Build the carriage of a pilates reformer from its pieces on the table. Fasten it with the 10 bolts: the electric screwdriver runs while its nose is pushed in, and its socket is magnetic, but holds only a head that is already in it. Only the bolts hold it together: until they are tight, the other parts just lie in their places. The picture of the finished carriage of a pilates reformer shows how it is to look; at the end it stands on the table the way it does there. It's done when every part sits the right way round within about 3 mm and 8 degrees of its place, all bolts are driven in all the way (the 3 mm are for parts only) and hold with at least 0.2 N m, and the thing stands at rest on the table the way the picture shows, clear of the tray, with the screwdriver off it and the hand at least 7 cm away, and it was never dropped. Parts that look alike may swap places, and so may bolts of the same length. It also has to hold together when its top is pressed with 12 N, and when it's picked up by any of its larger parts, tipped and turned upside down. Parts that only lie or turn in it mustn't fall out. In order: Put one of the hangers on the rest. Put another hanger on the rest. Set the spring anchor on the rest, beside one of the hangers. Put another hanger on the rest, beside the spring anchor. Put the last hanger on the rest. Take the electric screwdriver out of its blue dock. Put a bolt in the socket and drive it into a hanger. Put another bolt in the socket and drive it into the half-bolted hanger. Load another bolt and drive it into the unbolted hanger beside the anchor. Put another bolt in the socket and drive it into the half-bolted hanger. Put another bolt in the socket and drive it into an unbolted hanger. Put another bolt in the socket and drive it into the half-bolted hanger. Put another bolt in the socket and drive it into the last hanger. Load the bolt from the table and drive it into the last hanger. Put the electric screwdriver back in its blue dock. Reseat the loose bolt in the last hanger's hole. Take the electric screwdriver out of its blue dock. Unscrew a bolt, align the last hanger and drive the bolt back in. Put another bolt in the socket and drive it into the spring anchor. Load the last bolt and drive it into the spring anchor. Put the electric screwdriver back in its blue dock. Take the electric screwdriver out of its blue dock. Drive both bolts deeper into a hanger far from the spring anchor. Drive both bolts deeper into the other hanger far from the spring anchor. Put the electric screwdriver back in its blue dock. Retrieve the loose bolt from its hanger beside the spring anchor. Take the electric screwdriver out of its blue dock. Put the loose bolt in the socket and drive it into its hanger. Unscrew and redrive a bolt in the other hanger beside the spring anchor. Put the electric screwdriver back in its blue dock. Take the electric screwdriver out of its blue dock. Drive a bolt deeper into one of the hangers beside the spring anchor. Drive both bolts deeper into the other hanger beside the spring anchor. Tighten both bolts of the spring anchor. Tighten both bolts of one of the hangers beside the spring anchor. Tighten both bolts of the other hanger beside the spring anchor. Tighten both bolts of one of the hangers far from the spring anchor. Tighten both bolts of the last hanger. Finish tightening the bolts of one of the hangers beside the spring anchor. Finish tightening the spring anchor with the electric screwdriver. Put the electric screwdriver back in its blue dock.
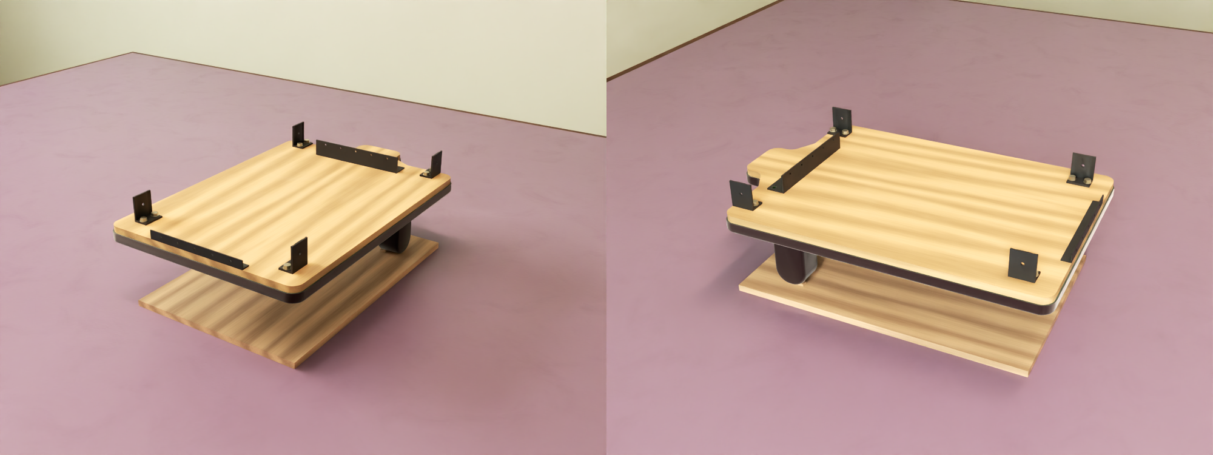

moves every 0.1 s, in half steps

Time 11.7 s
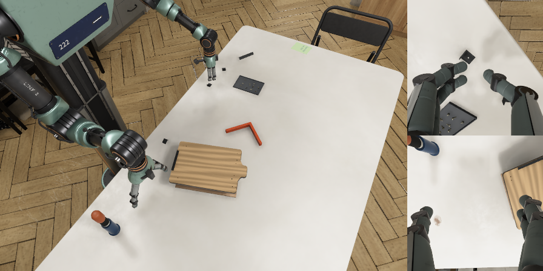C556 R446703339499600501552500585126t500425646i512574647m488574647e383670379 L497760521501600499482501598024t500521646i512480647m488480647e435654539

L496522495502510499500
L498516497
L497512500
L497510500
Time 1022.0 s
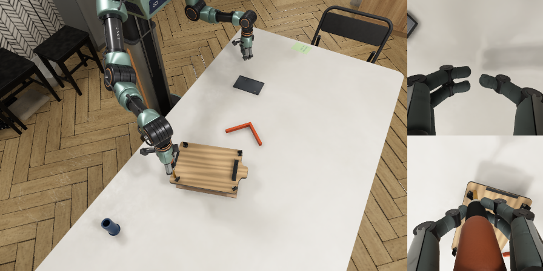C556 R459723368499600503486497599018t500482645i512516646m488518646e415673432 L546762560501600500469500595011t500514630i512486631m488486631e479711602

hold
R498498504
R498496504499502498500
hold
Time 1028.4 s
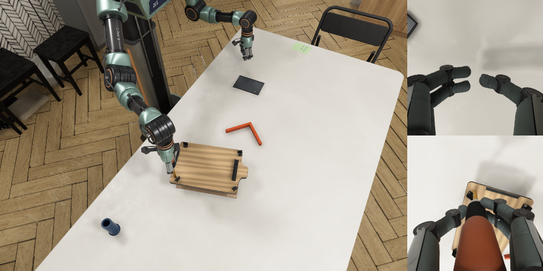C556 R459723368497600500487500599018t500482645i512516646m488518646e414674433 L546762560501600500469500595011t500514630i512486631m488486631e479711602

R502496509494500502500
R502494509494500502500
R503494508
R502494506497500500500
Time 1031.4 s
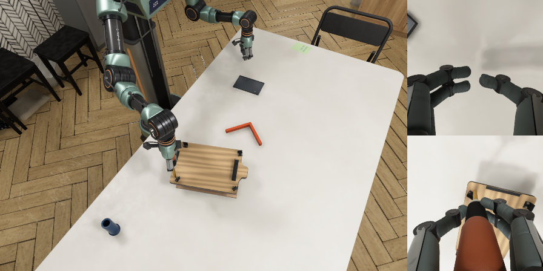C556 R460722370496600496493504600018t500481645i512516646m488518646e413676434 L546762560501600500469500595011t500514630i512486631m488486631e479711602

hold
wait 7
R498494504
R498492504
hold
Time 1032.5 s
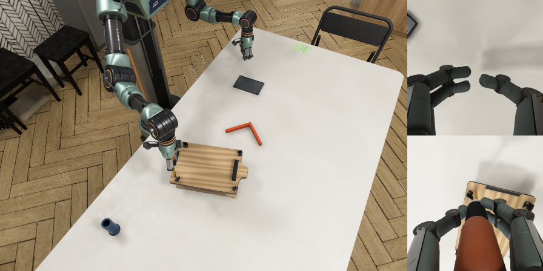C556 R460722370496600496492504600018t500481645i512516646m488518646e413676434 L546762560501600500469500595011t500514630i512486631m488486631e479711602

R499492506
R501492504
hold
R500494503
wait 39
R498496504498502501500
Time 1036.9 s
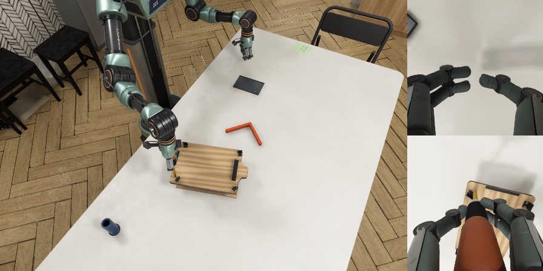C556 R460722370496600496492504600018t500481645i512516646m488518646e413676434 L546762560501600500469500595011t500514630i512486631m488486631e479711602

R498496504498532497500
R498496504496572495500
R496494505497598492500
R498494507497606492500
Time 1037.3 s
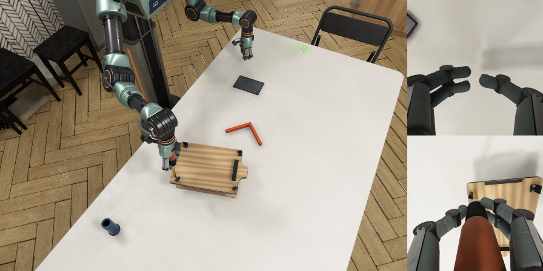C556 R460722370497600496533505594018t500481645i512516646m488518646e412676434 L546762560501600500469500595011t500514630i512486631m488486631e479711602

R498494507497606492500
R499494506497606492500
R499496506497604492500
R499496506495608494500
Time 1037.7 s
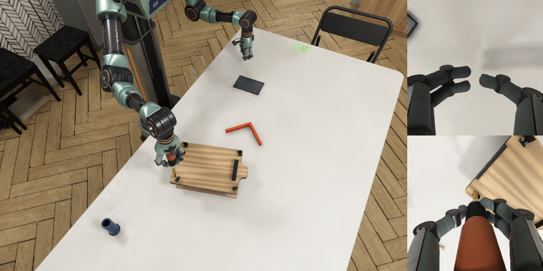C556 R460722371498600495589504546018t500481645i512516646m488518646e410676434 L546762560501600500469500595011t500514630i512486631m488486631e479711602

R499496506495604494500
R499496506496604491500
R499494506496604491500
R499494506497604492500
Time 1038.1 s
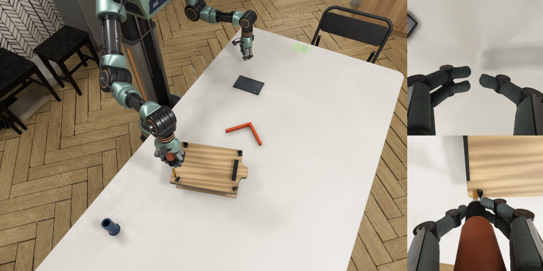C556 R460722371499600493596499474018t500481645i512516646m488518646e409677435 L546762560501600500469500595011t500514630i512486631m488486631e479711602

R502494506497604492500
R504496505497604492500
R502496503495606494500
R502496503495606494500
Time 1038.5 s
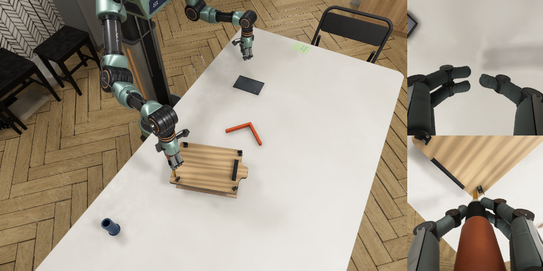C556 R461722371498600491553494416018t500481645i512516646m488518646e410677435 L546762560501600500469500595011t500514630i512486631m488486631e479711602

R501494502496606491500
R501494502496606491500
R500494500497604492500
R501496502497606492500
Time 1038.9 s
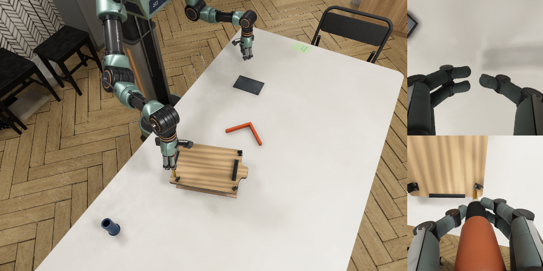C556 R461722371497600491481490402018t500481645i512516646m488518646e412677435 L546762560501600500469500595011t500514630i512486631m488486631e479711602

R501494502495606494500
R500494503495604494500
R498494501494606492500
R497494502494606492500
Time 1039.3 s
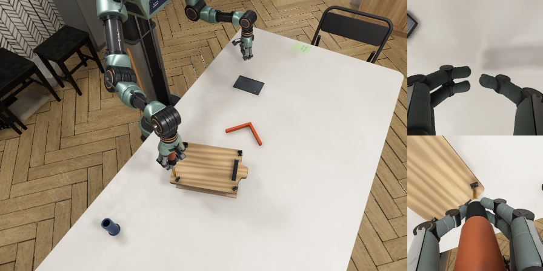C556 R461722370494599491420490441018t500481645i512516646m488518646e413677435 L546762560501600500469500595011t500514630i512486631m488486631e479711602

R498494501497606492500
R498496501497604492500
R498496501497606492500
R498494501495602494500
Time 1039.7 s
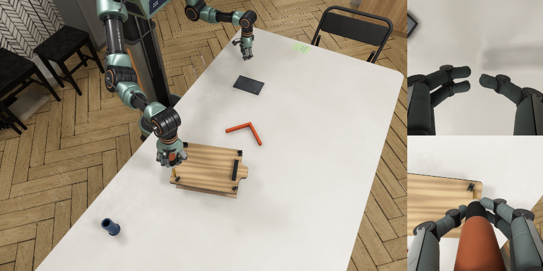C556 R461722370494600493401494512018t500481645i512516646m488518646e414676435 L546762560501600500469500595011t500514630i512486631m488486631e479711602

R498494501496570495500
R497494502498530497500
hold
hold
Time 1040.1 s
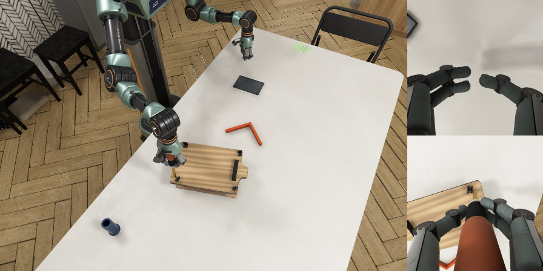C556 R460722370494600493410497543018t500481645i512516646m488518646e414676435 L546762560501600500469500595011t500514630i512486631m488486631e479711602

R501494504500500500500
Rt500531483
hold
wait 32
R498496504
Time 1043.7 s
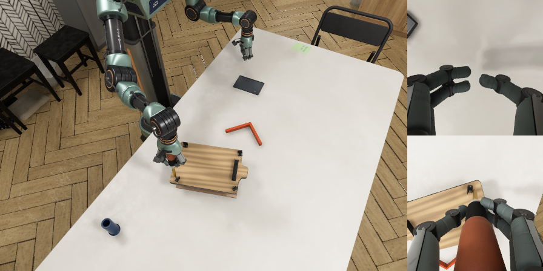C556 R461722370494600493410497543018t500482645i512516646m488518646e414676435 L546762560501600500469500595011t500514630i512486631m488486631e479711602

R497498502
R498500501
R498500501
R500500503
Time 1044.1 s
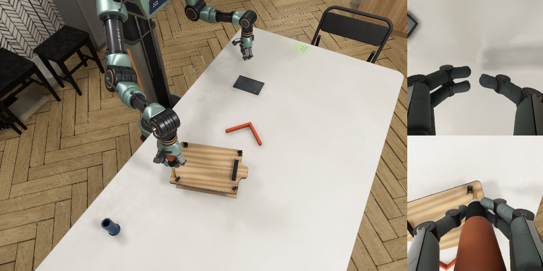C556 R461722369494600494410497543018t500482645i512516646m488518646e414676435 L546762560501600500469500595011t500514630i512486631m488486631e479711602

R500500503
R500500503
hold
hold
hold
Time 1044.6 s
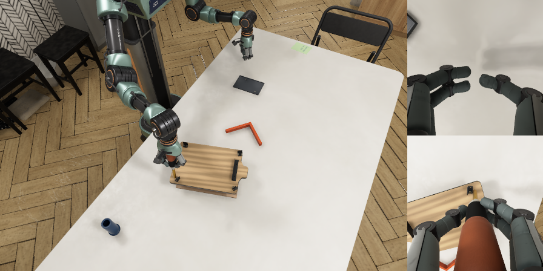C556 R461723369494600493410497543018t500482645i512516646m488518646e415676435 L546762560501600500469500595011t500514630i512486631m488486631e479711602

hold
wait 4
R498498504501496502500
R500498503501470504500
R501498504501440504500
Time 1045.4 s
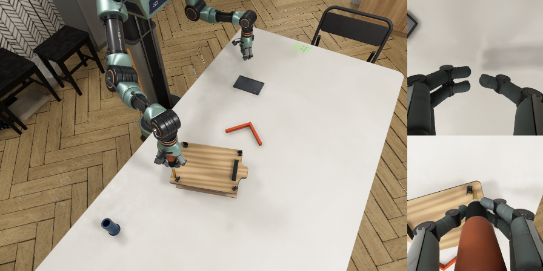C556 R461723369493600494407496536018t500481645i512516646m488518646e415676435 L546762560501600500469500595011t500514630i512486631m488486631e479711602

R501496504502420506500
R501496504502416506500
R501496504502418506500
R501496504502416506500
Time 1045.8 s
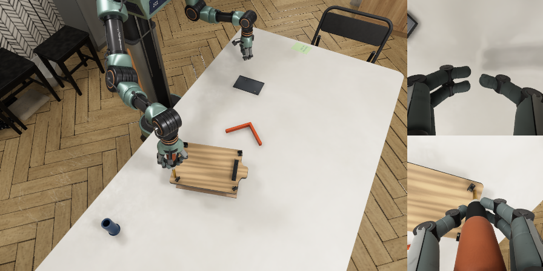C556 R461723370493599492402492480018t500481645i512516646m488518646e415677435 L546762560501600500469500595011t500514630i512486631m488486631e479711602

R499496506504418505500
R499496506504420505500
R498496504502446503500
R500496503500478503500
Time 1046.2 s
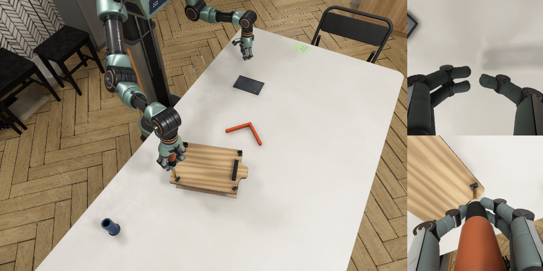C556 R461723370495599491425490434018t500482645i512516646m488518646e413677436 L546762560501600500469500595011t500514630i512486631m488486631e479711602

hold
R500496503500500500500
hold
hold
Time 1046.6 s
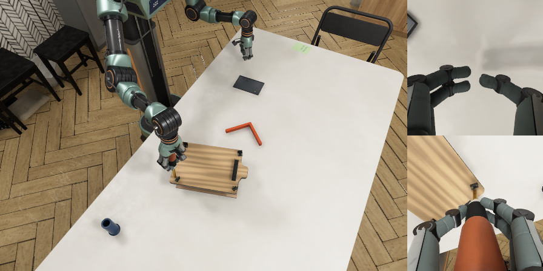C556 R461723370494599491427490433018t500482645i512516646m488518646e414677436 L546762560501600500469500595011t500514630i512486631m488486631e479711602

R498496504500488500500
R499496506500452503500
R499498506502418506500
R499498506503402508500
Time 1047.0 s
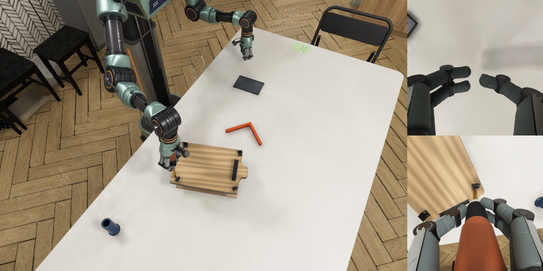C556 R461724371495599490451489414018t500481645i512516646m488518646e413678436 L546762560501600500469500595011t500514630i512486631m488486631e479711602

R498496507503402508500
R496496505503398508500
R496496505505400506500
R496496505505398506500
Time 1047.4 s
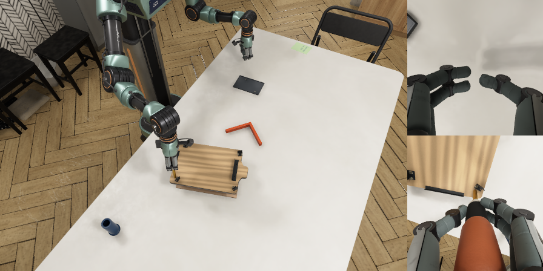C556 R461724371497599490519491402018t500482645i512516646m488518646e411678436 L546762560501600500469500595011t500514630i512486631m488486631e479711602

R496496505504410505500i500477490
R498496504502446503500
hold
hold
